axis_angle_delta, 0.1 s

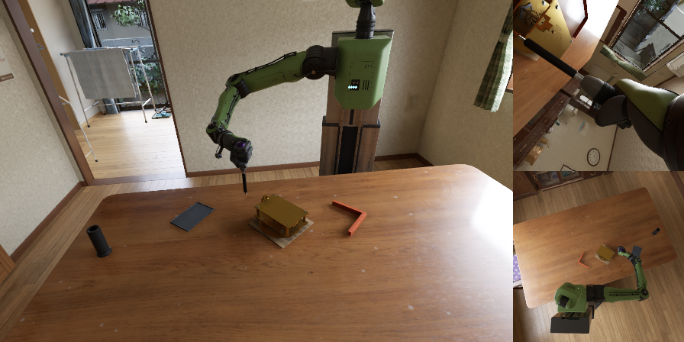R 498 -368 1029, 98 19 -4, -19 98 -3, 0, tips 35 64 103, 20 37 68, 5 36 68, -9 33 62. Base. Camera 1207 -95 1440, -82 -25 -51, -26 96 -6

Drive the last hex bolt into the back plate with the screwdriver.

position: 0.0 0.1 0.1; rotation: -0.25 0.92 -0.30 0.3; thumb: -0.1 0.2 -0.1; index: 0.2 0.9 -1.2; middle: 0.0 1.1 -0.9; ring: -0.1 1.1 -0.9
